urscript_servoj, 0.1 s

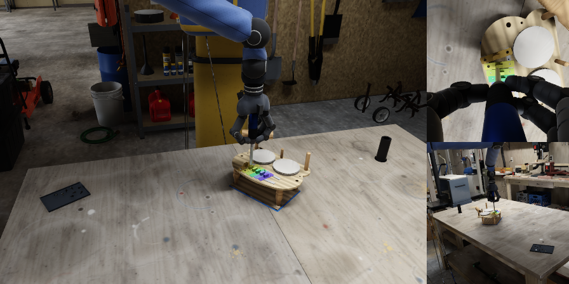R joints 89 8 -113 90 -65 -1 54, 724 110 209, -1 3 -100, -46 89 3, 15, tips 0 -21 158, 15 18 160, -15 15 160. Torso joints 921. Base. Camera 1749 16 793, -87 -3 -50, -3 100 0
servoj([1.5451, 0.1455, -1.9673, 1.5678, -1.1428, -0.0174, 0.9492])
rq_move(230)
set_thumb([0.000, -0.021, 0.158])
set_index([0.015, 0.018, 0.160])
set_middle([-0.015, 0.015, 0.160])
set_torso([0.921])
set_base([0.000, 0.000, 0.0000])

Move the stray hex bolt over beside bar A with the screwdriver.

servoj([1.5142, 0.1480, -1.9370, 1.5594, -1.1692, -0.0508, 1.1709])
rq_move(254)
set_thumb([0.000, -0.004, 0.149])
set_index([0.015, 0.002, 0.150])
set_middle([-0.015, 0.004, 0.153])
set_torso([0.929])
set_base([0.000, 0.000, -0.0004])
